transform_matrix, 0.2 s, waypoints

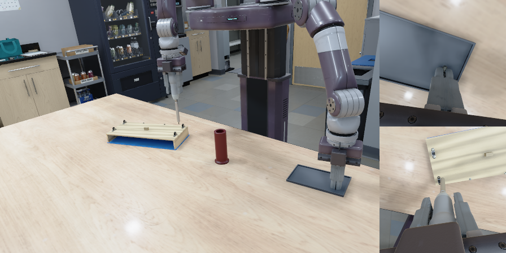R 383 -31 199, 2 1 -100, 43 -90 0, 36. L 342 563 16, 0 0 -100, -30 96 0, 2. Base. Camera 1031 804 487, -59 -70 -39, -73 67 -10
right matrix: 0.901 0.433 0.021 0.383 0.433 -0.901 0.010 -0.031 0.024 0.000 -1.000 0.199; gripper: 0.036
left matrix: -0.955 -0.296 -0.005 0.342 -0.296 0.955 0.004 0.563 0.003 0.005 -1.000 0.016; gripper: 0.002
base: 0.000 0.000 0.000

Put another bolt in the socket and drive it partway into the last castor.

right matrix: 0.901 0.433 0.021 0.382 0.433 -0.901 0.011 -0.031 0.024 -0.001 -1.000 0.200; gripper: 0.000
left matrix: -0.955 -0.296 -0.003 0.342 -0.296 0.955 0.005 0.563 0.002 0.005 -1.000 0.016; gripper: 0.000
